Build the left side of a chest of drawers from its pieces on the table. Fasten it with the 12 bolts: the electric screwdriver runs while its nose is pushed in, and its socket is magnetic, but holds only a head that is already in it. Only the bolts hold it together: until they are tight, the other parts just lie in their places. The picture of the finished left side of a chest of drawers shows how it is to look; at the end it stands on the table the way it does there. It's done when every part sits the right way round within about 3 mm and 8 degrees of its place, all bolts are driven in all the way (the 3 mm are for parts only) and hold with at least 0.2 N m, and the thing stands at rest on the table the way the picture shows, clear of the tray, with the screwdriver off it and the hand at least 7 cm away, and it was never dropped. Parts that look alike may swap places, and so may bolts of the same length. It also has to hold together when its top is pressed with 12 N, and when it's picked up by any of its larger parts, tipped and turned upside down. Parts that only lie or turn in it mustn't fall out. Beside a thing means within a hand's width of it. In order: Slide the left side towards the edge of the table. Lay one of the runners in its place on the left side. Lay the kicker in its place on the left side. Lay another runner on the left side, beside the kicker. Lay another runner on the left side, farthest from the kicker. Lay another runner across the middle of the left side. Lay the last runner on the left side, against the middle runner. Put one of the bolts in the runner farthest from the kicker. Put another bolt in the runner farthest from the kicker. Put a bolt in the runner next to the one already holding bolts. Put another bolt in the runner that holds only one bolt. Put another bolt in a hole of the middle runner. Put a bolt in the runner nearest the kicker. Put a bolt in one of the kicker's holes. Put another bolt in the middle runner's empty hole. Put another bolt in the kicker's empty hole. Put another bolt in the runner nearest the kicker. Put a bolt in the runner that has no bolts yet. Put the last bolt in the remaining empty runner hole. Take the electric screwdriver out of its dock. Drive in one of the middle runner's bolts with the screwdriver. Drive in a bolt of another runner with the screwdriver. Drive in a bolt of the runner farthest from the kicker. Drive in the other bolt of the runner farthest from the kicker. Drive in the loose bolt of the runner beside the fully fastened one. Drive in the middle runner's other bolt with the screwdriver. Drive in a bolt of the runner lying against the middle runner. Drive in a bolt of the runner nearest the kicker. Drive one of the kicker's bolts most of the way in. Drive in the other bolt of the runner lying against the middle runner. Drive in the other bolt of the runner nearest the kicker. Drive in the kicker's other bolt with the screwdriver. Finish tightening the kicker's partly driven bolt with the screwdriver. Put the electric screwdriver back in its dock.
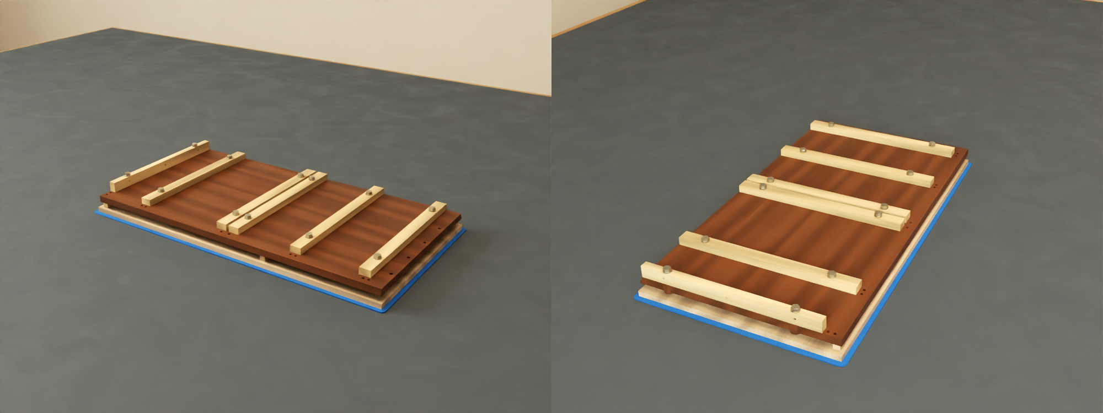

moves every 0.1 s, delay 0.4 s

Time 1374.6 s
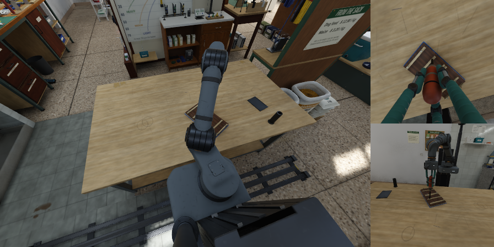C556 R537657418500600501579500561033e525564363

hold
hold
R499505499
hold
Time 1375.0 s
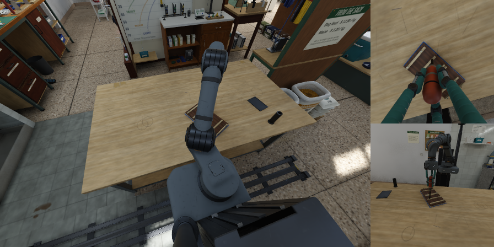C556 R537657418500600501579500561033e525564363

hold
R500505500499500500500
hold
hold
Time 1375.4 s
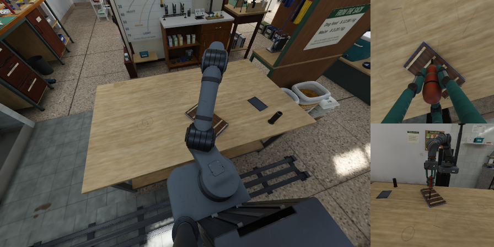C556 R537657418500600501579500562033e525564363

hold
hold
hold
hold
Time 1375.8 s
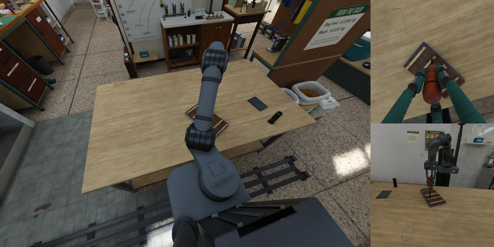C556 R537657418500600501579500562033e525564363

hold
hold
Re503498502
hold
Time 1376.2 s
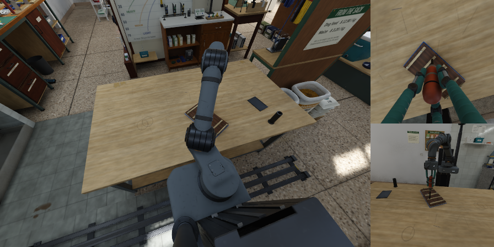C556 R537657418500600501579500562033e525564363

hold
hold
hold
hold
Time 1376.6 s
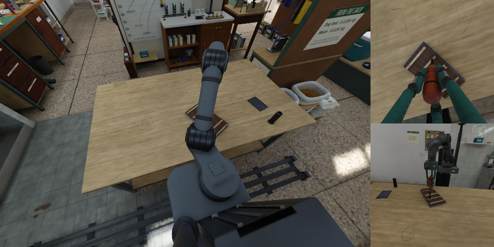C556 R537657418500600501579499562033e526563364

hold
hold
hold
hold
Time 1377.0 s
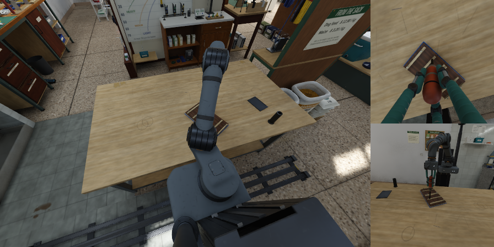C556 R537657418500600501579500562033e526563364

hold
hold
hold
hold
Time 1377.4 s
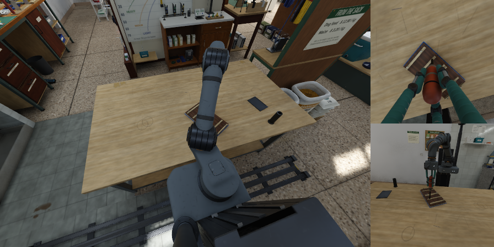C556 R537657418500600501579500562033e526563364

hold
hold
hold
hold
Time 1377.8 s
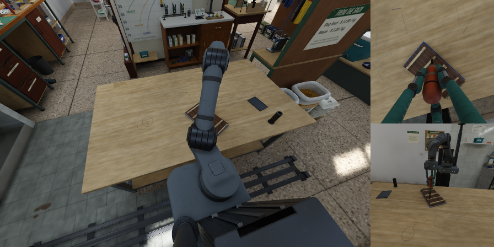C556 R537657418500600501579500562033e526563364

hold
hold
hold
hold
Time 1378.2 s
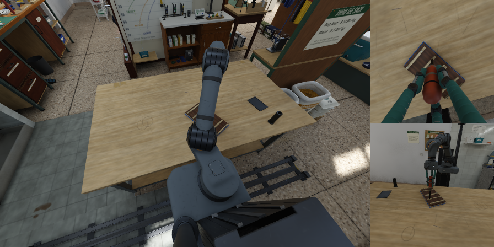C556 R537657418500600501579500562033e526563364

hold
hold
hold
hold
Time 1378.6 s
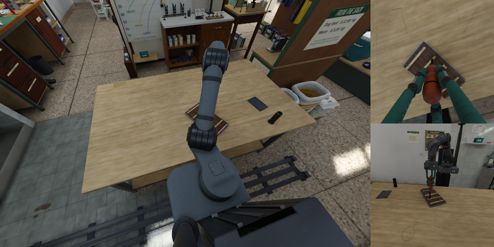C556 R537657418500600501579500562033e526563364

hold
hold
hold
hold
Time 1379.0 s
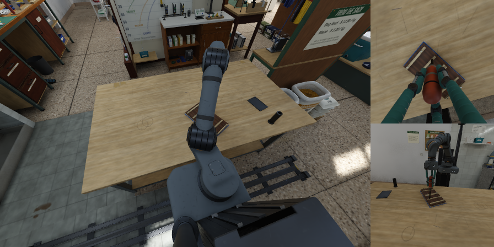C556 R537657418500600501579500562033e526563364

hold
hold
hold
hold
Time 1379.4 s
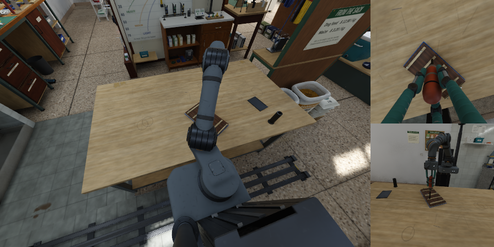C556 R537657418500600501579500562033e526563364

hold
hold
hold
hold
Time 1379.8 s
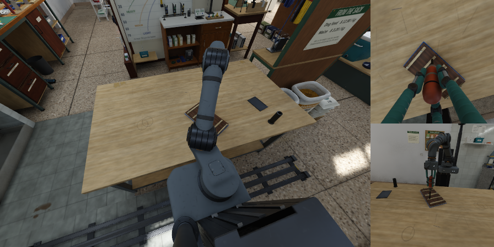C556 R537657418500600501579500562033e526563364

hold
hold
hold
hold
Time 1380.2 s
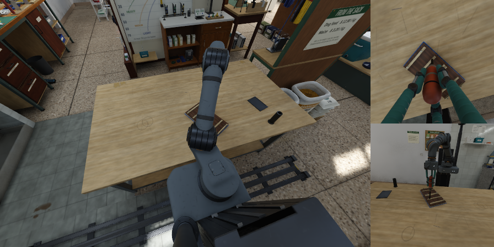C556 R537657418500600501579500562033e526563364

hold
hold
hold
hold
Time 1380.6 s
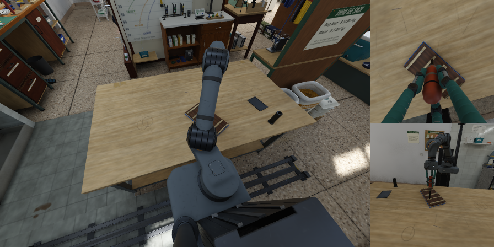C556 R537657418500600501579500562033e526563364

hold
hold
hold
hold
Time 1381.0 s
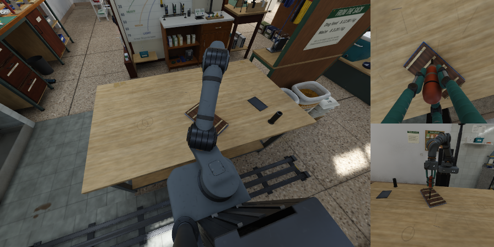C556 R537657418500600501579500562033e526563364

hold
hold
hold
hold
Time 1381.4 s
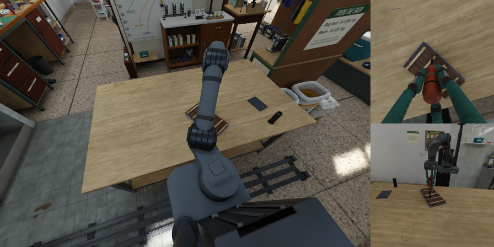C556 R537657418500600501579500562033e526563364

hold
hold
hold
hold
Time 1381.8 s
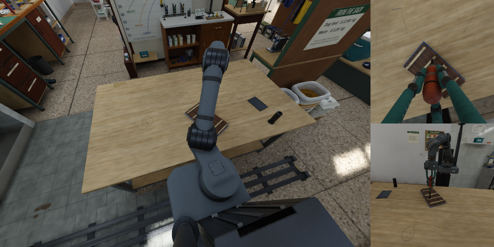C556 R537657418500600501579500562033e526563364

hold
hold
hold
hold
R500504499
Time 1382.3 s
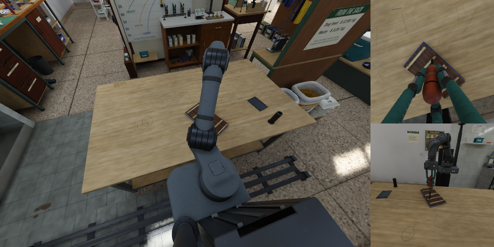C556 R537657418500600501579500562033e526563364

R500503499
R500501499
R500500499
R500500499
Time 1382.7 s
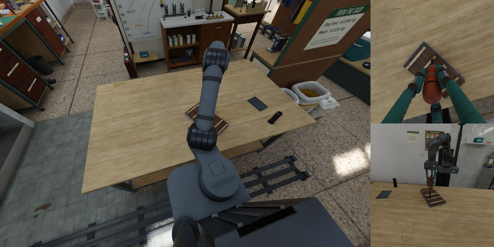C556 R537657418500600501579500562033e526563363

R500499499
R500498499
R500497500
R498492501
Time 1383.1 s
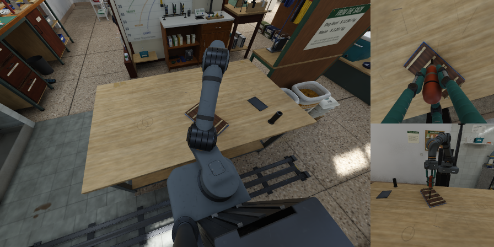C556 R537656418500600501579500562033e526562363

R496487502500501500500
R489487508500505500500
R482489515500510500500
R476492519500512500500
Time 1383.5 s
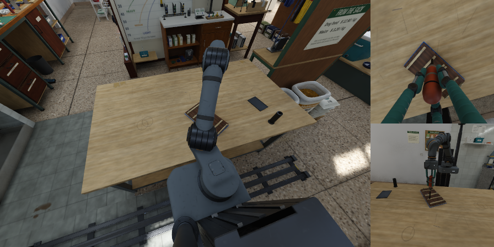C556 R537655418500600500579500561033e526562363

R476495519500513500500
R479497515500511500500
R485500512501507500500
R492500507501503500500
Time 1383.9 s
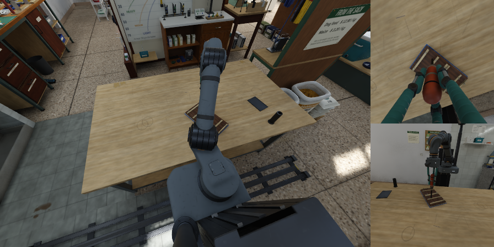C556 R529650424500600500587500549033e523565366

hold
hold
hold
hold
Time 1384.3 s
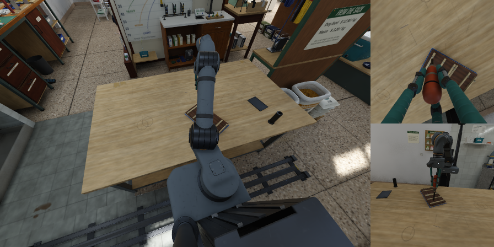C556 R523650428500600500591500541033e520570370

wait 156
R500500500
R502501501
R503503502
R504505502
R502506502
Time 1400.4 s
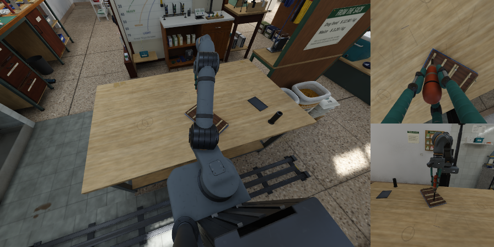C556 R523650428500600500591500541033e520570370

R502504501
R501502501
hold
hold
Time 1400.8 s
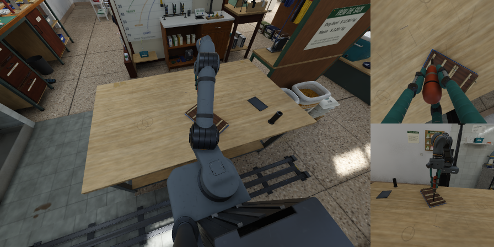C556 R525653429500600500591500541033e520571371

R500499499
hold
hold
hold
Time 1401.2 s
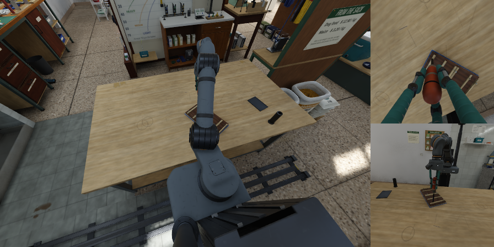C556 R525654429500600500591500541033e521572371

hold
hold
hold
hold
hold
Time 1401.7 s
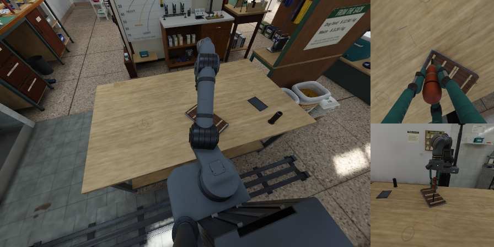C556 R525654429500600500591500541033e520572371

hold
hold
hold
hold
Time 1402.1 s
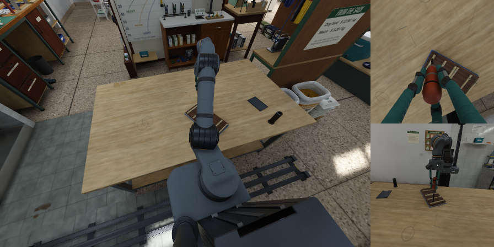C556 R525654429500600500591500541033e520572371

hold
hold
hold
hold
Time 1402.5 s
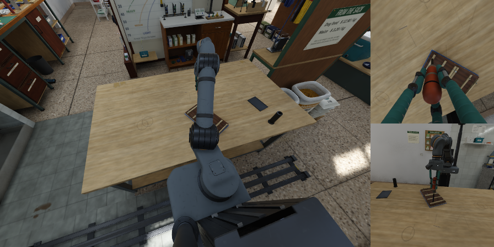C556 R525654429500600500591500541033e520572371

hold
hold
hold
hold
